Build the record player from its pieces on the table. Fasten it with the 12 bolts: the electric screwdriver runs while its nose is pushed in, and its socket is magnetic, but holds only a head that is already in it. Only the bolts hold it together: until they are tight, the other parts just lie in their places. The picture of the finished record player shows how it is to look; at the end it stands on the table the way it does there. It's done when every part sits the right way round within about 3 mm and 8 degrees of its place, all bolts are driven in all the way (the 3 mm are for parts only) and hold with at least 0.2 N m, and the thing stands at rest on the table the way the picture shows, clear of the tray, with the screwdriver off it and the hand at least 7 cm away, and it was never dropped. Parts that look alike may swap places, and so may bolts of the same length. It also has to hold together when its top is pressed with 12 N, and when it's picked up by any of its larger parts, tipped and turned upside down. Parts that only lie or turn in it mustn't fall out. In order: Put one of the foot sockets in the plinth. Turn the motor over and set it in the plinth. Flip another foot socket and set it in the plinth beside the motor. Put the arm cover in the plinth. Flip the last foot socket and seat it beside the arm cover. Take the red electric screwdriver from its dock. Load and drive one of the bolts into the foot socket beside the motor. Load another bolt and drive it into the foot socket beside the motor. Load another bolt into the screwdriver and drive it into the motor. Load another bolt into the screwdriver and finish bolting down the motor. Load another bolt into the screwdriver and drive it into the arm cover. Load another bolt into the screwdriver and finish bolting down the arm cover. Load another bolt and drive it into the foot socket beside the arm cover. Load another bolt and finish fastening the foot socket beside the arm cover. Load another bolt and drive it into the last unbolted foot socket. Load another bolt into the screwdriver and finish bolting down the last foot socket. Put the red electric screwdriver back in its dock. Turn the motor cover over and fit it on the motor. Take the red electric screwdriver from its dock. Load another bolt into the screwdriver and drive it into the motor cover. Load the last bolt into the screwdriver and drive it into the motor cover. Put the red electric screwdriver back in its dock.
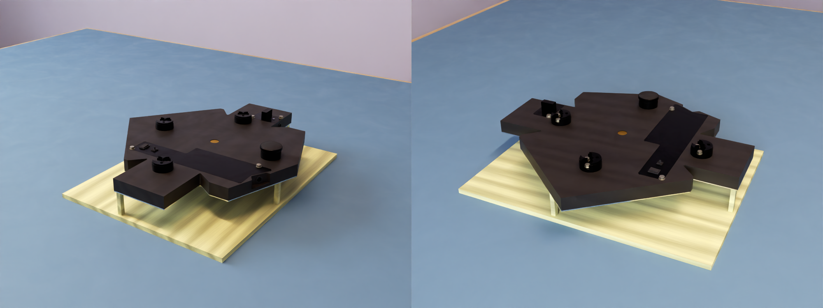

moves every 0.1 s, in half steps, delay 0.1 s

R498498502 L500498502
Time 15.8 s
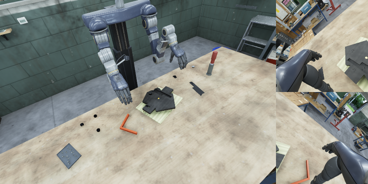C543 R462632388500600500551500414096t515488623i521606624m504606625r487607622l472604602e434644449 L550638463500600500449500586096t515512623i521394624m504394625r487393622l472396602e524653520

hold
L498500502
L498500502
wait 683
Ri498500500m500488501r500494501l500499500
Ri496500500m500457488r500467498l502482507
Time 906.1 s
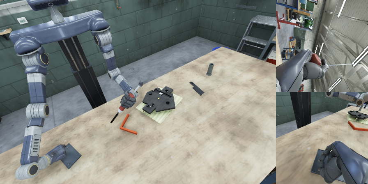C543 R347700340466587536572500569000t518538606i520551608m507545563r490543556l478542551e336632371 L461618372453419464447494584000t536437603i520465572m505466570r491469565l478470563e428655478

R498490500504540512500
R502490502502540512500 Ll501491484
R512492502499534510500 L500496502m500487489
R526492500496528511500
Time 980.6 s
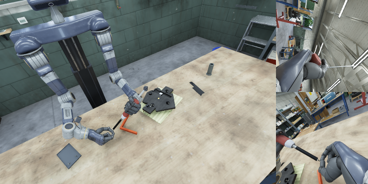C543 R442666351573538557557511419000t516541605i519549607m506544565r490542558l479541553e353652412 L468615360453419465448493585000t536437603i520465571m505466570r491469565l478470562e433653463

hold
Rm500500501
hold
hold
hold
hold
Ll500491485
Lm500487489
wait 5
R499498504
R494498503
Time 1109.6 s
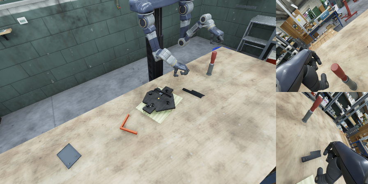C543 R564669461506599490599495516026t516519607i516575608m506544574r490540566l479539559e526650526 L644638521513597478450526583017t517476607i517431608m506457574r490460566l479461560e597655593

R543586502502440514500t501507499i501493498
R547588503502440516500t501499501i500501501m500500501r500500501l500500501
R545578501502446514500t500497501l500500502
R540566498502452512500
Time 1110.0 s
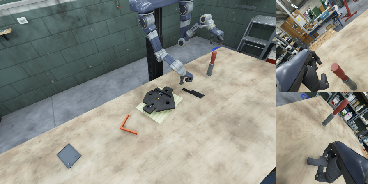C543 R574689462498600493582505557019t517523606i517570607m506544573r490540564l479539558e531645516 L644638520513597478450526583017t517476607i517431608m506457574r490460566l479461560e597655593

R528548496501464508500l500500501
R518532497499476506500
R508516501498488502500
hold
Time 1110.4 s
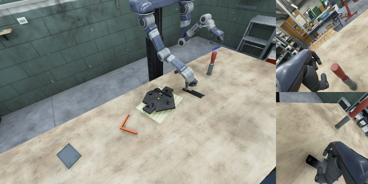C543 R579698461494600493565509575023t516521607i517573608m506544574r490540566l479539559e535640509 L644638520513597478450526583017t517476607i517431608m506457574r490460566l479461560e596655593

hold
R498500502
hold
hold
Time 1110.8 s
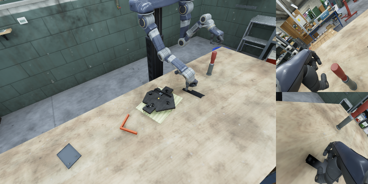C543 R579699461494600493565509576023t516521607i517573608m506544574r490540566l479539559e535640509 L644638521513597478450526583017t517476607i517431608m506457574r490460566l479461560e597655593

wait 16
R498500500
R500506500
R500514500
R498522498
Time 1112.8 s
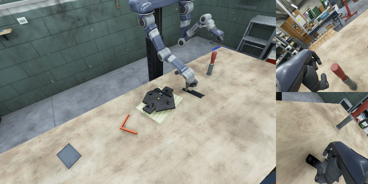C543 R580700460494600493565509576023t516521607i517573608m506544574r490540566l479539559e535640508 L644638521513597478450526583017t517476607i517431608m506457574r490460566l479461560e597655593

R497528496
R498528498500500500500
R498524498
R500516500
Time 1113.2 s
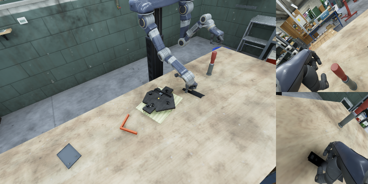C543 R579706460494600493565509576023t516521607i517573608m506544574r490540566l479539559e534639506 L644638520513597478450526583017t517476607i517431608m506457574r490460566l479461560e597655593

R500506500
hold
hold
R498500502
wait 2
